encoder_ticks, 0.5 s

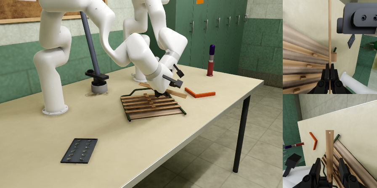R joints 20 19 -1 114 62 50 -24, 554 -28 154, 0 71 -71, 0 -71 -71, 44. L joints 47 8 -20 132 73 44 -31, 455 13 139, 0 -70 -71, 0 -71 70, 3. Camera 1127 -812 512, -64 68 -37, 73 68 -2
2276,2269,2039,3339,2753,2612,1772,44,2579,2137,1821,3552,2884,2544,1700,3

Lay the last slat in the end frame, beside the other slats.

2287,2293,2052,3333,2775,2581,1761,44,2579,2137,1821,3552,2884,2544,1700,0
